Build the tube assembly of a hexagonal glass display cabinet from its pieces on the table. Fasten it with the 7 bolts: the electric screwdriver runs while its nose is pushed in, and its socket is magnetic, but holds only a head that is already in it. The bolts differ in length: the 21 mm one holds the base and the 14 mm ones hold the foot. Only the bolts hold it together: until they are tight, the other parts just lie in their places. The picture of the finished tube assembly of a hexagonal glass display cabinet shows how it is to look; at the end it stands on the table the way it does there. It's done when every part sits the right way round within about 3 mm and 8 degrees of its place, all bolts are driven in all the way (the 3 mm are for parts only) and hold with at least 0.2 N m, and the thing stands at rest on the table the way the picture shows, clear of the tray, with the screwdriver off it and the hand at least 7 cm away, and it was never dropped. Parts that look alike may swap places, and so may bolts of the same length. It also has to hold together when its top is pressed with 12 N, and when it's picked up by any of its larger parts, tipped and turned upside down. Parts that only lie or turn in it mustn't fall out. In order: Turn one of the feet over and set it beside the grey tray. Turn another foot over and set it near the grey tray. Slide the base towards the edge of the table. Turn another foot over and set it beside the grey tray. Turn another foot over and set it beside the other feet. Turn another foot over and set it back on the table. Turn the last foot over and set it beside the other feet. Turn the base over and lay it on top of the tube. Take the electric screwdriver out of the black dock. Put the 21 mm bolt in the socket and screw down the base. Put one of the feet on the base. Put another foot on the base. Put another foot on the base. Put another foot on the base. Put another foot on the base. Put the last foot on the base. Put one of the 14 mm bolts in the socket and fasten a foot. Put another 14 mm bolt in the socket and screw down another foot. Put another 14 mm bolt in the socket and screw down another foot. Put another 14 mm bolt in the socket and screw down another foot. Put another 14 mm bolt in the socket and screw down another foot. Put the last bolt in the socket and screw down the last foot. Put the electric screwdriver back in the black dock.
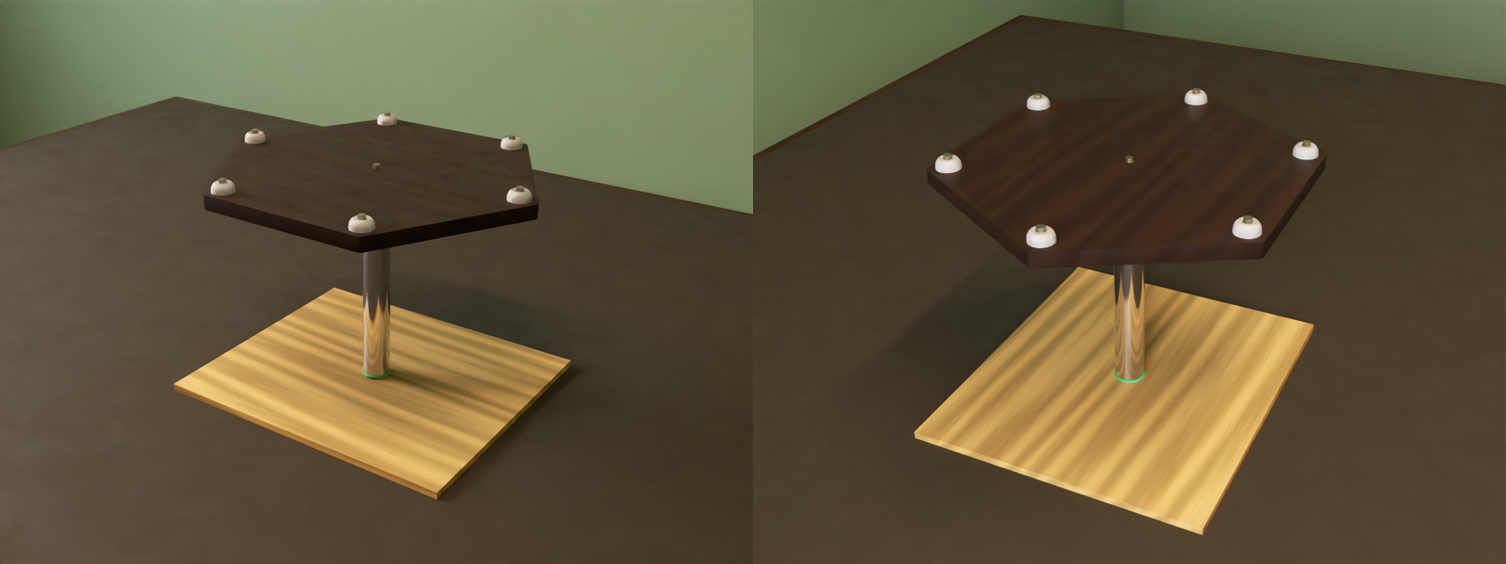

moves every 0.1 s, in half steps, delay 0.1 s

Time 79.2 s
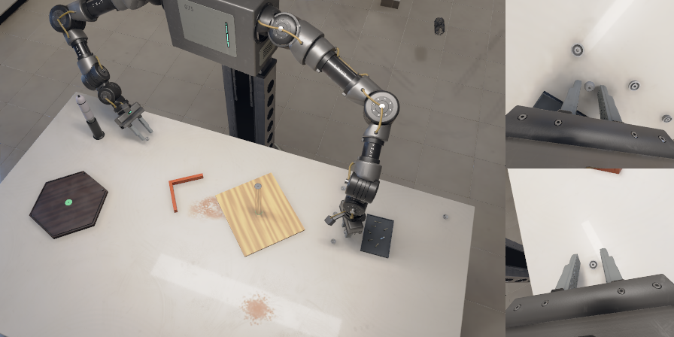C556 R384843524557571459441501419036e318755595 L573848418500600500485500599030e588742465

L500470500
hold
hold
hold
hold
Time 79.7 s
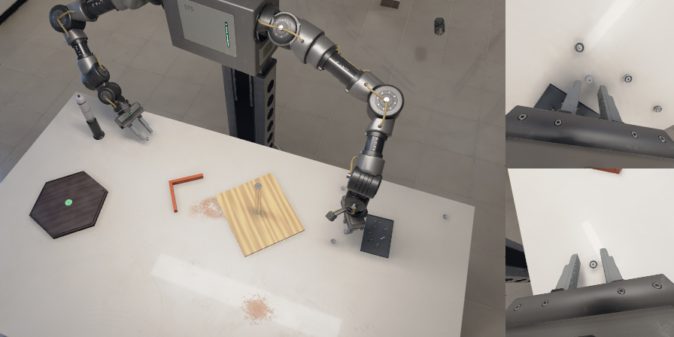C556 R384843524557571459441501419036e318755595 L573841418500600500485500599030e590739466

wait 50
R498502501500500500496
R496506501
R494510502
R496512501
R497512500
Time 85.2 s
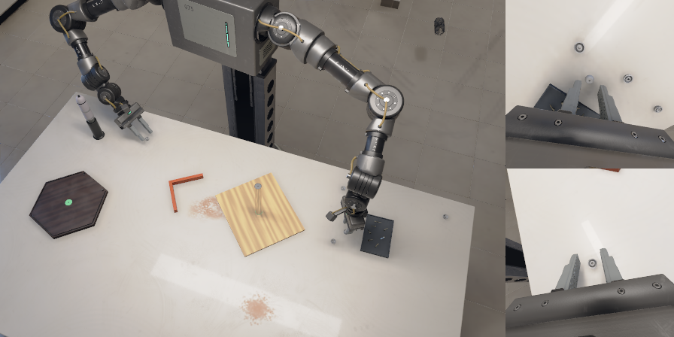C556 R383844524557571459441501419036e319755595 L573841418500600500485500599030e590739466

R497510500
R498510501500500500497
R500510500
R500510500
R500510500
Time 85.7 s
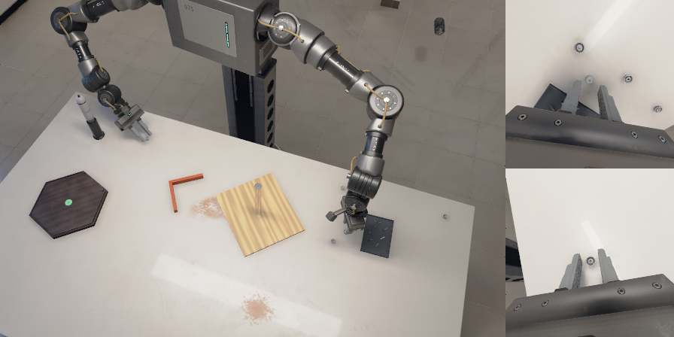C556 R383847524557571459441501419028e319756595 L573841418500600500485500599030e590739466

R501508502
R503508500
R502506499
R500500500
hold
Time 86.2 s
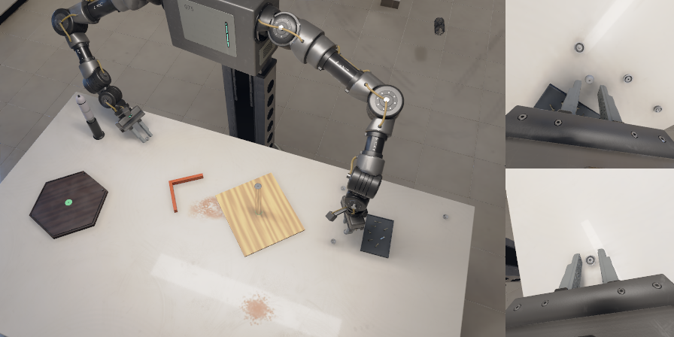C556 R383848524557571458441500419028e320758594 L573841418500600500485500599030e590739466

hold
hold
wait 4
R502498499500500500496
hold
R500498500500500500496
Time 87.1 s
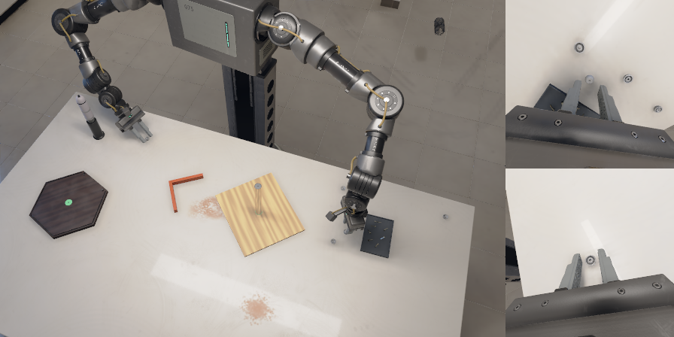C556 R383848524557571459441501419028e320757594 L573841418500600500485500599030e590739466

R500498500500500500496
hold
R500500500500500500496
hold
R500500500500500500496
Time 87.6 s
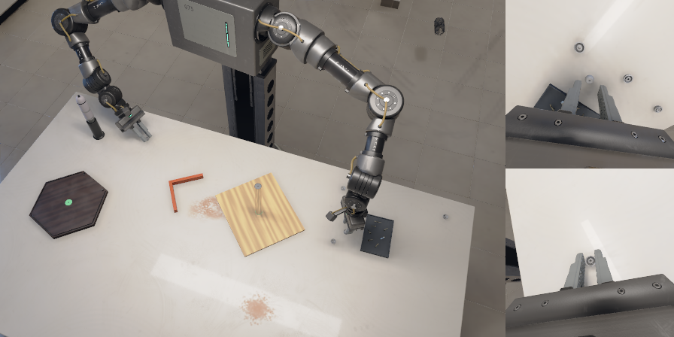C556 R383848524557571459441501419018e319757594 L573841418500600500485500599030e590739466

hold
R500500500500500500496
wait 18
L498500501500500500505
R500494500 L493496508501500502500
R500484500 L485490517503502503500
R502470499502502499500 L471478531505504503497
R505460496502506496500 L458470544507506505500
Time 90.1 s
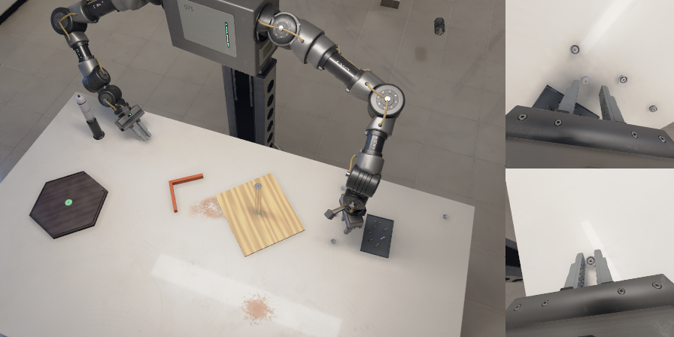C556 R383846524557571458441501419018e319757595 L571840420499600501486498599035e591738467

R511456491502516490500 L444460555509508508500
R517458486504528486500 L435456563510508510500
R525466480508540478500 L426454565512508511500
R531472475509550470500 L419452568514510511500
R536476471510556464500 L416452571516510513500
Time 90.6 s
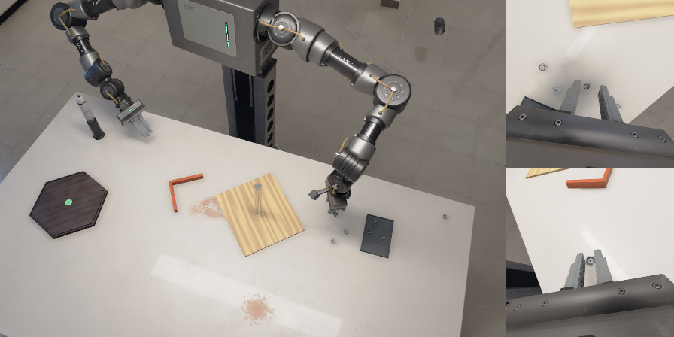C556 R387836520555566449425513435018e319755598 L556830435493599509493490599032e594733470

R536478471510556461500 L417454572514510514500
R536476471507554458500 L417456569513510513500
R536474471506554457500 L418458564513510513500
R536474471505550455500e523544502 L417460559514510514500
R533476471505546455500 L414464556514510514500
